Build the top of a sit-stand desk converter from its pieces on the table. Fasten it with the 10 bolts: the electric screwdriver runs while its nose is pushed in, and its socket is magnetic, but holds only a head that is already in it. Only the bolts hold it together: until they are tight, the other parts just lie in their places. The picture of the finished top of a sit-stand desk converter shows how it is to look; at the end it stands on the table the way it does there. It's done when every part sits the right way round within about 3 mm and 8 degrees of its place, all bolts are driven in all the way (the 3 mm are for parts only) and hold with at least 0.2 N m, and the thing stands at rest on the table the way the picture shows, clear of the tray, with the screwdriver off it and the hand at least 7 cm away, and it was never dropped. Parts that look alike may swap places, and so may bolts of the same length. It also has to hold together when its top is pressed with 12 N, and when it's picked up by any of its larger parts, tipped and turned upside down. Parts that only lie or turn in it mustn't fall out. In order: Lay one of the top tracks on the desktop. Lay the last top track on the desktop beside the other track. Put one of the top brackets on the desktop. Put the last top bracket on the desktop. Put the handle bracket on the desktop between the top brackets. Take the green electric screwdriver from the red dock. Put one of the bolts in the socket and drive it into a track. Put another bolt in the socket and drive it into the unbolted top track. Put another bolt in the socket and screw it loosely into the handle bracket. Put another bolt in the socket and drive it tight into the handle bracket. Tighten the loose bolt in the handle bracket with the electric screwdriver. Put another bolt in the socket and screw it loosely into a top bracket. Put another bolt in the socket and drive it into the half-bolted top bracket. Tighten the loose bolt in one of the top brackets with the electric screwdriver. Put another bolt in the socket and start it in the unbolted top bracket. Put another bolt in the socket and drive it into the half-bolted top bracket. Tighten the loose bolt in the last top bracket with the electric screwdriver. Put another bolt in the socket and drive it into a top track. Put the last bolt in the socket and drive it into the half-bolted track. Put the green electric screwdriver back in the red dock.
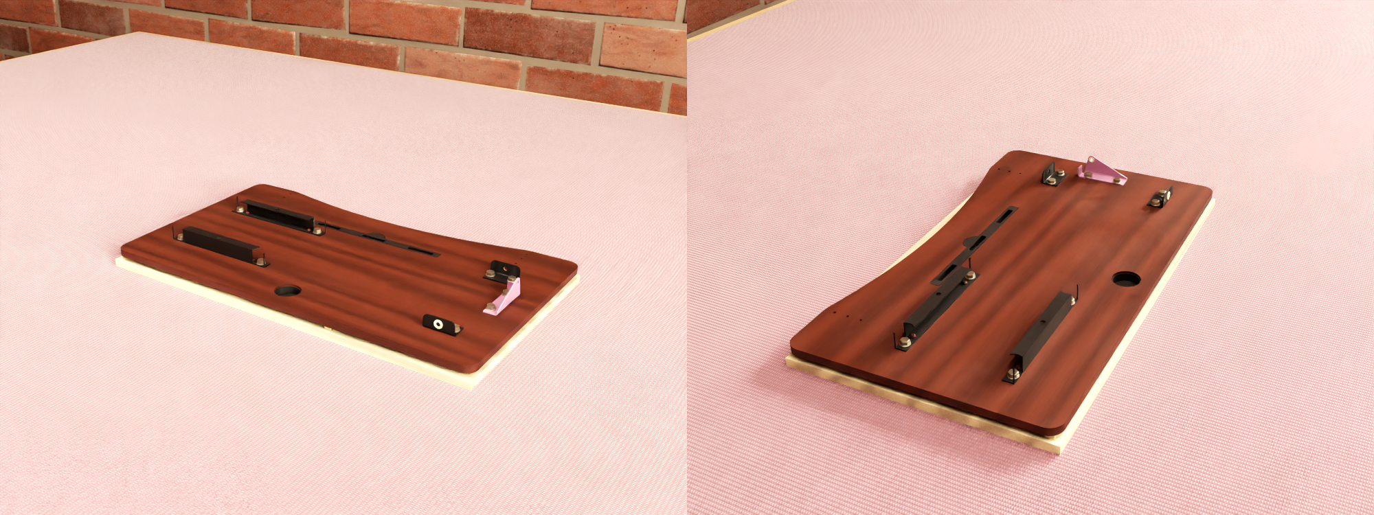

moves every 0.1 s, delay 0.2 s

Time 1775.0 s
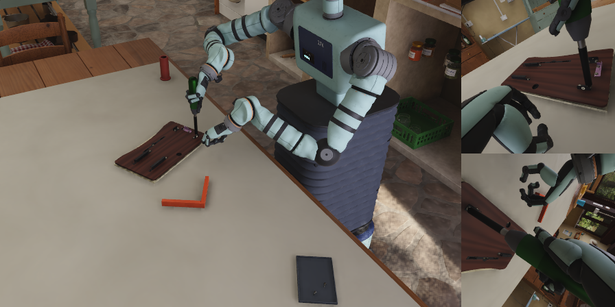C537 R460706606412547495515517403000t557579566i517528569m504521556e487689702 L486738585487594531592500538004t515473590i515448592m505464562e579722553

hold
R502499500
hold
hold
hold
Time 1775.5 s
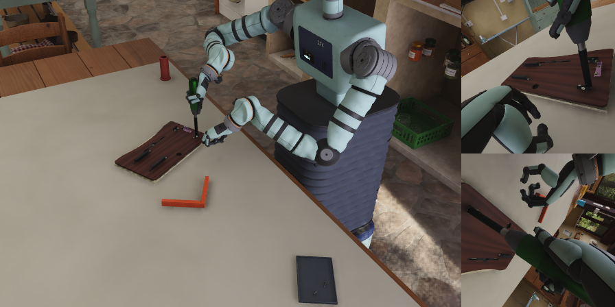C537 R460707606412547495515517403000t557579566i517528569m504521556e487690702 L486738585487594531592500538004t515473590i515448592m505464562e579722553

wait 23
R502498500
hold
hold
hold
R501498499
hold
R502498500
hold
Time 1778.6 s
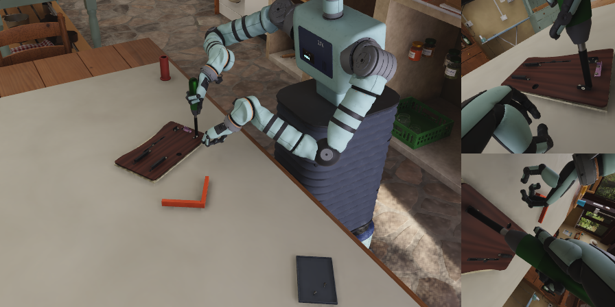C537 R460707606412547495515517403000t557579566i517528569m504521556e487690702 L486738585487594531592500538004t515473590i515448592m505464562e579722553

hold
R501499500
hold
hold
hold
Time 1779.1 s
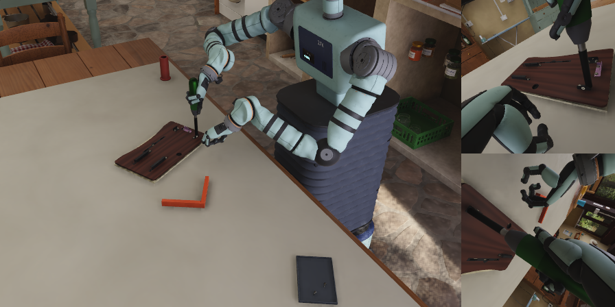C537 R460707606412547495515517403000t557579566i517528569m504521556e487690702 L486738585487594531592500538004t515473590i515448592m505464562e579722553

hold
hold
R501499500
hold
R501500500
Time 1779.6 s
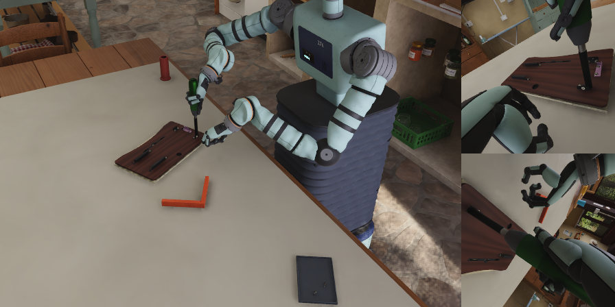C537 R460708606412547495515517403000t557579566i517528569m504521556e487690702 L486738585487594531592500538004t515473590i515448592m505464562e579722553

R501501499
hold
R501501500
hold
R501501500
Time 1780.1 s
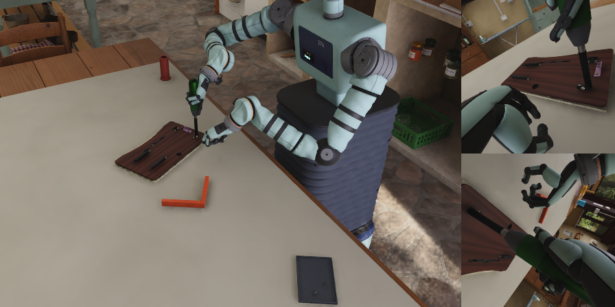C537 R460708606412548495515517403000t557579566i517528569m504521556e487690702 L486738585487594531592500538004t515473590i515448592m505464562e579722553

hold
hold
R501501501
hold
R501501500
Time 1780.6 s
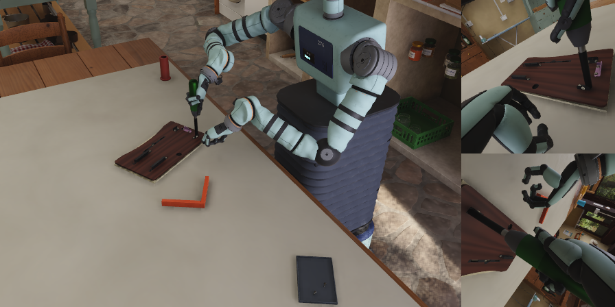C537 R460708606412548495515517403000t557579566i517528569m504521556e488690702 L486738585487594531592500538004t515473590i515448592m505464562e579722553

hold
R501501500500500501500
hold
R501501500
hold
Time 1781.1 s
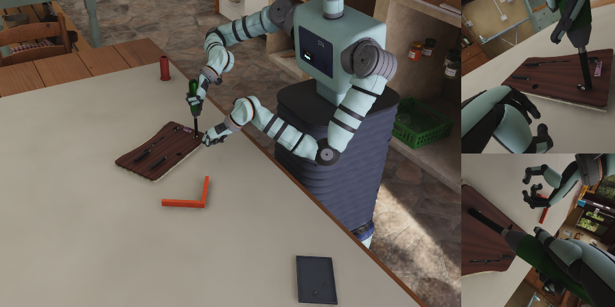C537 R460709606412548495515516403000t557579566i517528569m504521556e488691702 L486738585487594531592500538004t515473590i515448592m505464562e579722553

hold
R500501500
R500502500
hold
hold
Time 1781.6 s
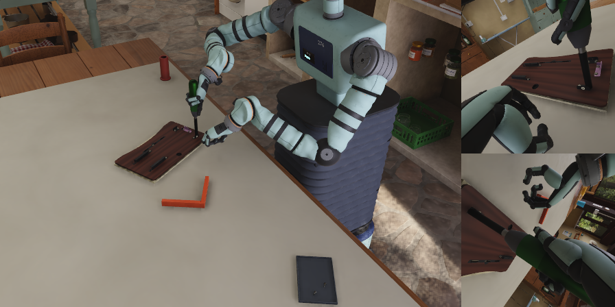C537 R460709606412547494516516403000t557579566i517528570m504521557e488691702 L486738585487594531592500538004t515473590i515448592m505464562e579722553

hold
hold
hold
hold
hold
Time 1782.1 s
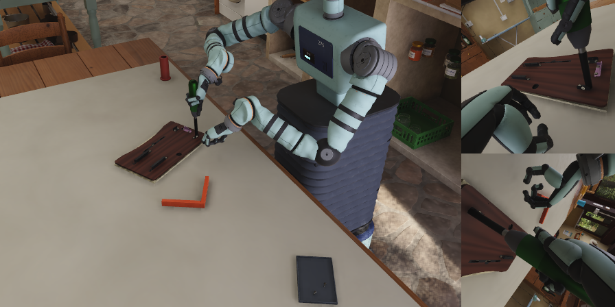C537 R460709606412548494515516403000t557579566i517528569m504521556e488691702 L486738585487594531592500538004t515473590i515448592m505464562e579722553

hold
hold
hold
hold
hold
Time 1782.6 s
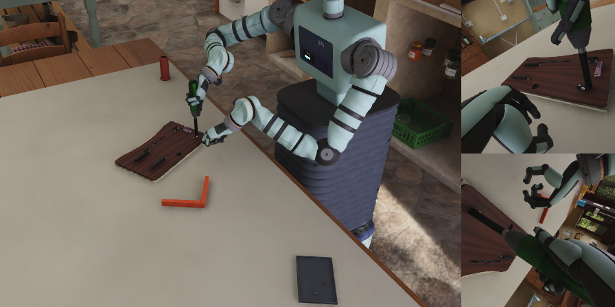C537 R460709606412548495515516403000t557579566i517528569m504521556e488691702 L486738585487594531592500538004t515473590i515448592m505464562e579722553

hold
hold
hold
hold
hold
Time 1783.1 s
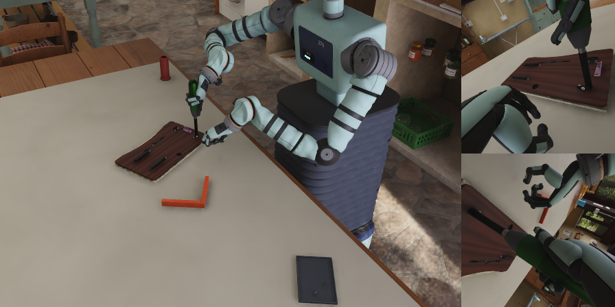C537 R460709606412548495515516403000t557579566i517528569m504521556e488691702 L486738585487594531592500538004t515473590i515448592m505464562e579722553

hold
hold
R501494500
R500440499
R501389498
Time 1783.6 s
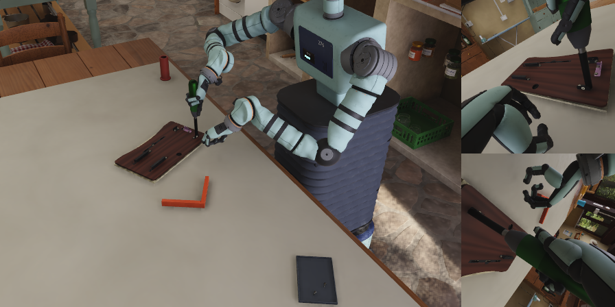C537 R460709606412548495515516403000t557579566i517528569m504521556e488691702 L486738585487594531592500538004t515473590i515448592m505464562e579722553

R504455499
R504556500
R501564502
hold
R503500500
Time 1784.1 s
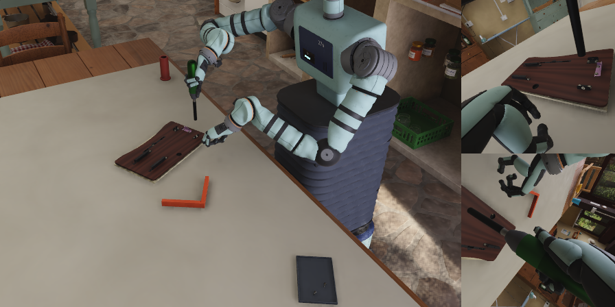C537 R460696605412547495515517403000t557579566i517528569m504521557e484685700 L487738585487594531592500538004t515473590i515448592m505464562e579722553

hold
hold
hold
hold
hold
